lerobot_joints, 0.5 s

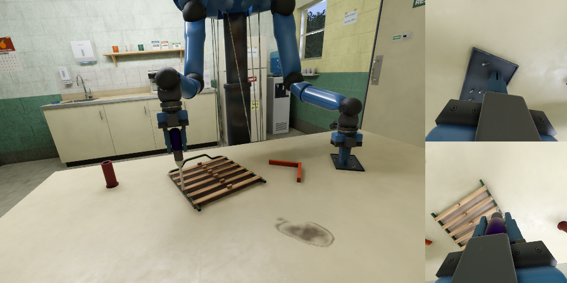R joints 8 22 81 3 -93 -17, 608 -275 178, 19 3 -98, 17 -98 0, 40. L joints 22 10 71 1 -79 -29, 465 365 16, 4 0 -100, -13 -99 0, 2. Torso joints 774. Base. Camera 1224 -130 412, -94 -4 -33, -2 100 -8
{"right_j1.pos": 7.9, "right_j2.pos": 22.4, "right_j3.pos": 81.4, "right_j4.pos": 3.1, "right_j5.pos": -92.8, "right_j6.pos": -17.4, "right_grip.pos": 42, "left_j1.pos": 21.6, "left_j2.pos": 9.9, "left_j3.pos": 70.5, "left_j4.pos": 1.0, "left_j5.pos": -78.8, "left_j6.pos": -29.5, "left_grip.pos": 2, "t1.pos": 774.4, "forward.pos": 0.0, "left.pos": 0.0, "turn_left.pos": 0.0}

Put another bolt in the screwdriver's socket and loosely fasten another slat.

{"right_j1.pos": 7.6, "right_j2.pos": 23.0, "right_j3.pos": 80.5, "right_j4.pos": 3.0, "right_j5.pos": -92.5, "right_j6.pos": -17.2, "right_grip.pos": 32, "left_j1.pos": 21.6, "left_j2.pos": 10.0, "left_j3.pos": 70.3, "left_j4.pos": 0.9, "left_j5.pos": -78.6, "left_j6.pos": -29.5, "left_grip.pos": 0, "t1.pos": 774.3, "forward.pos": 0.0, "left.pos": 0.0, "turn_left.pos": 0.0}
